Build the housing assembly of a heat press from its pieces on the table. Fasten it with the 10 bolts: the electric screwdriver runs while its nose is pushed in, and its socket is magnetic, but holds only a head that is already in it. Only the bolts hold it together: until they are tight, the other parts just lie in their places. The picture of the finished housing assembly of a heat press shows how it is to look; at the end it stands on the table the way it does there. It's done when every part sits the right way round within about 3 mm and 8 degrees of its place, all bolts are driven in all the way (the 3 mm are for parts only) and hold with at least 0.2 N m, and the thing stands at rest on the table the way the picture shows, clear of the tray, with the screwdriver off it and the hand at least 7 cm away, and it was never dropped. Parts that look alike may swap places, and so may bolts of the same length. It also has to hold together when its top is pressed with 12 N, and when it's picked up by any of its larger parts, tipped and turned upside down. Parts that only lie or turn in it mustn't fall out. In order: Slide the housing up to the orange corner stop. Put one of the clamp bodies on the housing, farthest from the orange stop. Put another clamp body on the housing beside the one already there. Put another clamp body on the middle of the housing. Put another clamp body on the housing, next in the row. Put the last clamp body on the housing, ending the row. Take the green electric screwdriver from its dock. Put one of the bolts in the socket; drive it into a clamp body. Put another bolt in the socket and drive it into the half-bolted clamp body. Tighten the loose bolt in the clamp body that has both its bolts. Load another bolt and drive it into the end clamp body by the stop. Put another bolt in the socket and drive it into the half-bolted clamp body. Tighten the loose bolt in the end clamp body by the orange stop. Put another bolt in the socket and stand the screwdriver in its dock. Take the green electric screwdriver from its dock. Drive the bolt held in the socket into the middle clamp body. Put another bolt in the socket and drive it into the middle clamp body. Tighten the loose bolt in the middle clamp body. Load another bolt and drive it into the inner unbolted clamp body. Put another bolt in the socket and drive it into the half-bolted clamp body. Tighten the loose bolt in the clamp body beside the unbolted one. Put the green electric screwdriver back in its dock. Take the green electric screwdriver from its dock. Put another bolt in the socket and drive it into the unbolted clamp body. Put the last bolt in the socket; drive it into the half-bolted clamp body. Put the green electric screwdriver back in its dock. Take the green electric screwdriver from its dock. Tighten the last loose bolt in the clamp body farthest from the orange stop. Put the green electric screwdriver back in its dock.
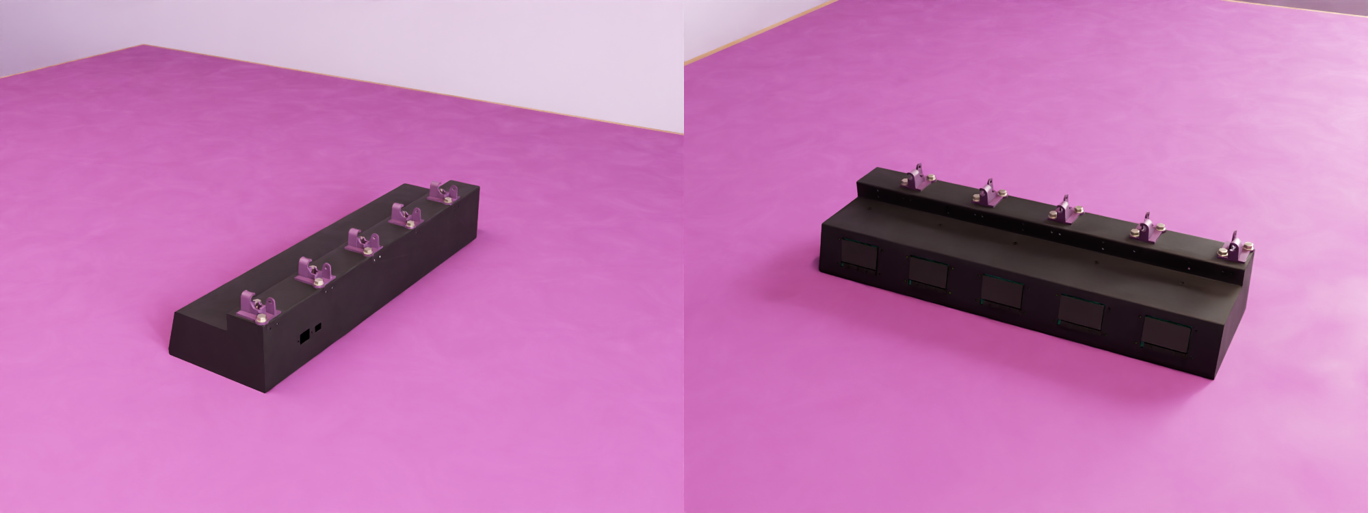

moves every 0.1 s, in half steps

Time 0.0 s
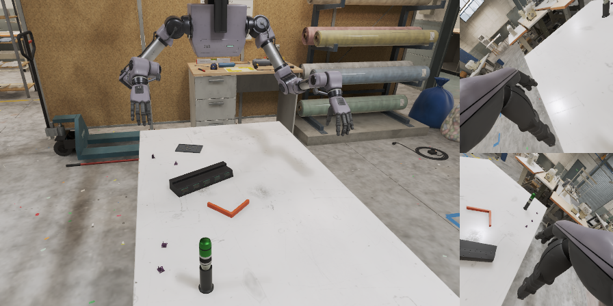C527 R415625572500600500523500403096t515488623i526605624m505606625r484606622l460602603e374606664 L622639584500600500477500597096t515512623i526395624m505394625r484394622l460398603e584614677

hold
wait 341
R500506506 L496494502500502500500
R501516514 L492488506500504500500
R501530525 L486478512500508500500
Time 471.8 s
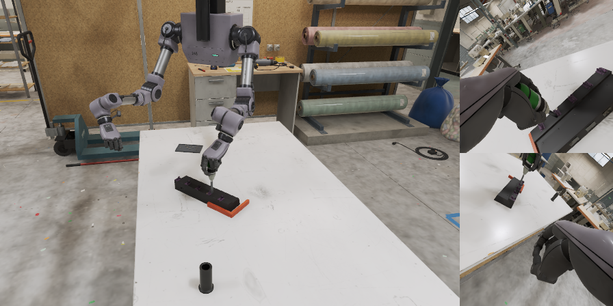C527 R371675590500600500561500421000t515541608i521549609m505544570r489541562l473538556e397627674 L486670537499600501573499568028t514475624i522432625m505433625r488457556l472460551e522631630

Lt504467488i500517495
Lt498468488i500518495m499514494
Lt494468489i500518495m499513495
Lt499467488i500518495m499515494
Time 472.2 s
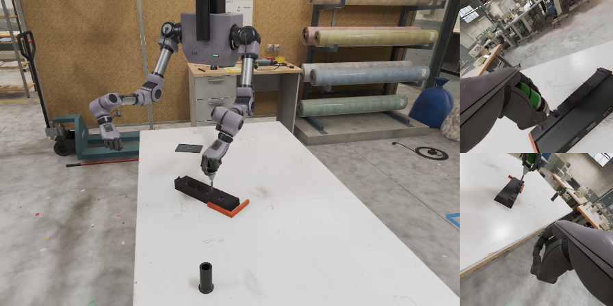C527 R370675590500600500561500421000t515541608i521549609m505544570r489541562l473538556e397627674 L486670537499600502573499568029t514475624i522432625m505432625r488457556l472460551e522631630

Lt503468489i500517495m499517494
Li500516495m499517494
Lt505469489i500516495m499516494
Li500516495m499516494
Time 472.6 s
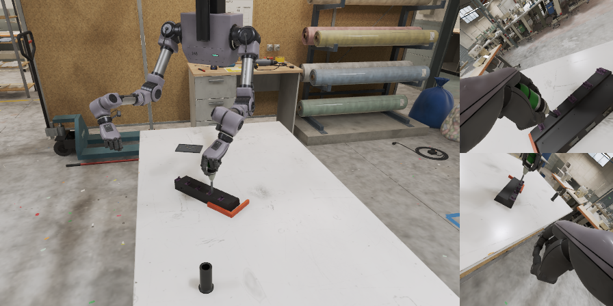C527 R371675590500600500561500421000t515541608i521549609m505544570r489541562l473538556e397627674 L486670538499600502573499568029t513476624i522432625m505432625r488457556l472460551e522631630

Li500516496m499516494
Lt505465487i500517495m499518493
Lt506463486i500519494m499519492
Lt506464486i500519494
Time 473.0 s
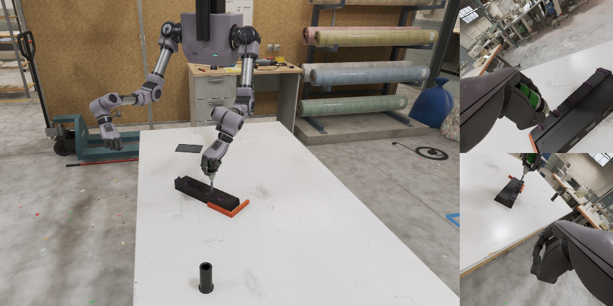C527 R371675590500600500561500421000t515541608i521549609m505544570r489541562l473538556e397627674 L486670537499600501573500568029t514476624i522432625m505432625r488457556l472460551e522631630

Li500518494
Lt505465487i500518495m499518493
Lt505464486i500518494m499518493
Li500519494m499518493
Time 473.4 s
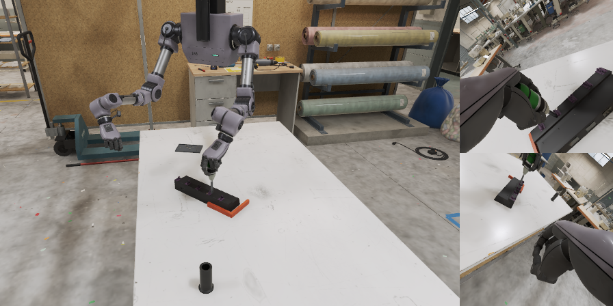C527 R371675590500600500561500421000t515541608i521549609m505544570r489541562l473538556e397627674 L486670537499600501573500568029t514476624i522432625m505432625r488457556l472460551e522631630

Li500519494m499518493
Li500519494m499518493
Li500519494m499518493
Li500518494m499518493
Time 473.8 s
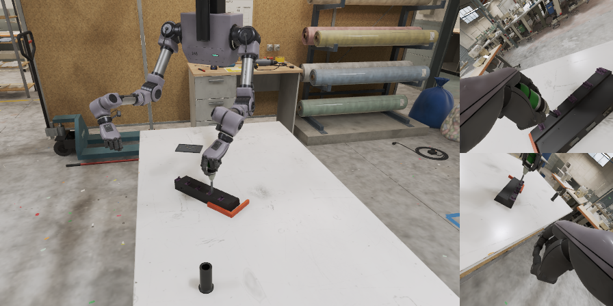C527 R371675590500600500561500421000t515541608i521549609m505544570r489541562l473538556e397627674 L486670537499600501573500568029t514476624i522432625m505432625r488457556l472460551e522631630

L502510504i500518494m499518493
L500508503i500519494m499518493
L500504500i499519494
L500500500t505463485i499519494
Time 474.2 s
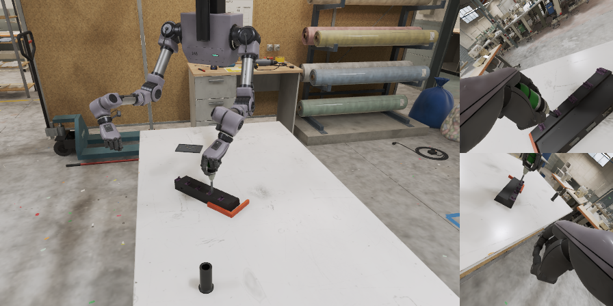C527 R371675590500600500561500421000t515541608i521549609m505544570r489541562l473538556e397627674 L486670537499600502573499568029t514476624i522432625m505432625r488457556l472460551e522631629

L501498499i499519494
L501500499500500503500i499519494
L507502501498500509500i499519494m499518492
L516502503497500516500t505464486i499519494m499518492
